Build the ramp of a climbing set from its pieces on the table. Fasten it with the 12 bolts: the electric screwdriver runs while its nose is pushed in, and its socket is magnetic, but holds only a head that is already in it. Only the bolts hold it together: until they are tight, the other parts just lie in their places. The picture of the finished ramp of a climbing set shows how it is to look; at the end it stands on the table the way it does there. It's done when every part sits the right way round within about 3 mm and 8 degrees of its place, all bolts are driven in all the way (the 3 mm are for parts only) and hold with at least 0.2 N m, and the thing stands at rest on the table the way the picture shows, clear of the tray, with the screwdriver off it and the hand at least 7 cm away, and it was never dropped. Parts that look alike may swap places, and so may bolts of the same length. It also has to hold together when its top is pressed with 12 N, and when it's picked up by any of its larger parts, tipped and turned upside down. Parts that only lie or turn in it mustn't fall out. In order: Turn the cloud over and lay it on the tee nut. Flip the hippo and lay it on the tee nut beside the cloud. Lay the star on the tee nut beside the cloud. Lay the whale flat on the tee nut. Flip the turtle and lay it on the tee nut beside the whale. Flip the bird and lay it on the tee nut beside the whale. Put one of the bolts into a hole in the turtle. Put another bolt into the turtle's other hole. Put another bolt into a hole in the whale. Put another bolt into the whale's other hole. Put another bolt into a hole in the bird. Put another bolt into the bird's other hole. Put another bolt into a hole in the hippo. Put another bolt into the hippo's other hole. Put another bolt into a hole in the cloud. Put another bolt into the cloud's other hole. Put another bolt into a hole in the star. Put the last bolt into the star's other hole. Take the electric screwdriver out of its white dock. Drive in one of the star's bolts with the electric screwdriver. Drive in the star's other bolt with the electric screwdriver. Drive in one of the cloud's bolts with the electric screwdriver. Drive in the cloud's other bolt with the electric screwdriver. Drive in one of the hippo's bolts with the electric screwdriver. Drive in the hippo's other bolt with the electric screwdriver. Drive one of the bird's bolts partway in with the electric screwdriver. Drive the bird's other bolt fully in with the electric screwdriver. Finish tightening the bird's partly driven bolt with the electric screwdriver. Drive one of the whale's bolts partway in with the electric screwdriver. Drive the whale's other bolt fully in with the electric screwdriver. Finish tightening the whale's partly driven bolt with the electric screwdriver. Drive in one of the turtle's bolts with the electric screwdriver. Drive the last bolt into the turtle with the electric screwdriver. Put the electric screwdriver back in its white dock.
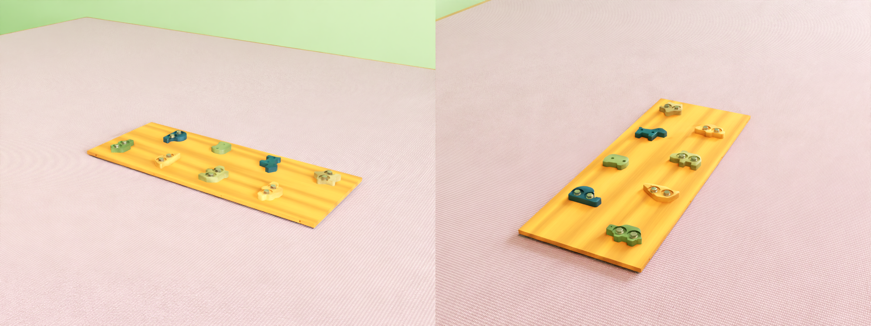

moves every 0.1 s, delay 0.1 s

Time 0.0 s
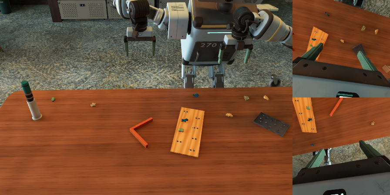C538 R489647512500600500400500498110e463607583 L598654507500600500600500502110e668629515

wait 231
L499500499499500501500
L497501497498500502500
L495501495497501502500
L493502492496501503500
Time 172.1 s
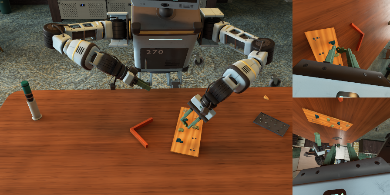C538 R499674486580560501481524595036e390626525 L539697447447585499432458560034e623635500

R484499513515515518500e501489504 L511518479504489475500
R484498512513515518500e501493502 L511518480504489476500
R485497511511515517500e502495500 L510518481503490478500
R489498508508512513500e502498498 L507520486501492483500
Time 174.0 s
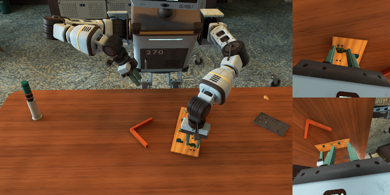C538 R488673495550587501513491599036e391619526 L547715433500600500407500536034e592635490

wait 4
L501503500
L501506501
L501511501501499500500
L500514500
L500514500500499500500
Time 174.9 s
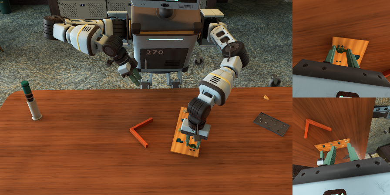C538 R488673495550587501513491599036e391619526 L547717433500600500407500536034e592636490

L500509500
L500506500
L500504500
L501505500
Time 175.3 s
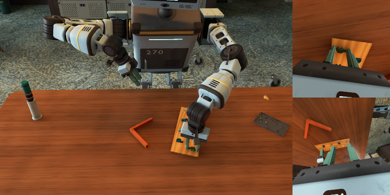C538 R488673495550587501513491599036e391619526 L547721433500600500406500535034e592639490

hold
hold
hold
hold
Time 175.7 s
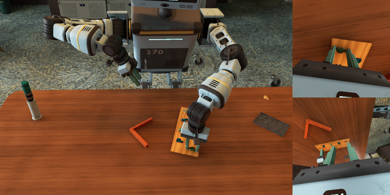C538 R488673495550587501513491599036e391619526 L547721433499600500406499535034e592639490

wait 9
L501504500
hold
L501504499
L501503498
hold
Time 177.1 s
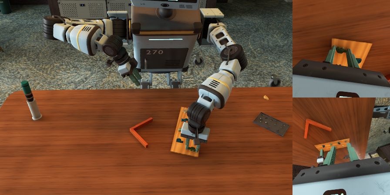C538 R488673495550587501513491599036e391619526 L547721433499600500406499535034e592639490

hold
hold
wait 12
L501502500
L501502501
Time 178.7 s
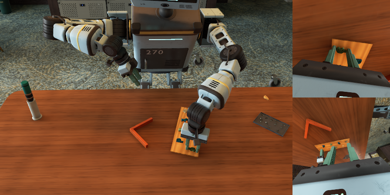C538 R488673495550587501513491599036e391619526 L547722433500600500406500535034e591639490

hold
L501502502
L501502503
hold
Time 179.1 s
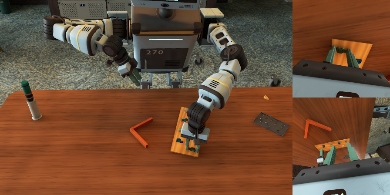C538 R488673495550587501513491599036e391619526 L547722433499600499406500535034e592639490

L502502504
hold
hold
hold
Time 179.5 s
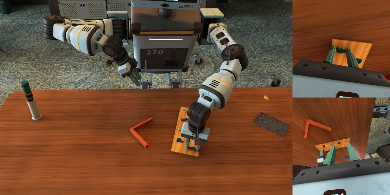C538 R488673495550587501513491599036e391619526 L547722433499600499406499535034e593639490

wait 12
L500502501
L500502500
hold
hold
hold
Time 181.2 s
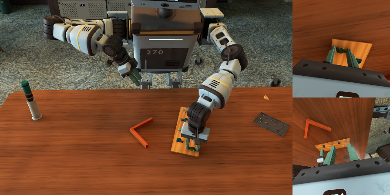C538 R488673495550587501513491599036e391619526 L547722433500600500406500535034e592639490

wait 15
L501502501
hold
L501501502
L501501503
L502501503
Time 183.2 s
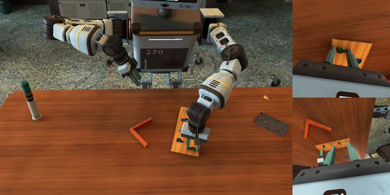C538 R488673495550587501513491599036e391619526 L547722433499600499406500535034e592639490

hold
L501502503
hold
hold
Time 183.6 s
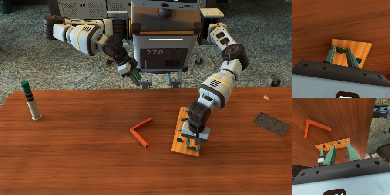C538 R488673495550587501513491599036e391619526 L548722434499600499406499535034e593638490

L501502502
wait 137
L501502502501499500500
L501502501501498500500
L501502501501498499500
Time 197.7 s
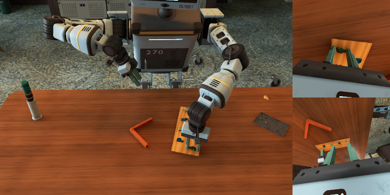C538 R488673495550587501513491599036e391619526 L548721434499600500406499535034e593638490

L501502501501498499500
L500503500500498500500
L500503500500498500500
L500502500500498500500
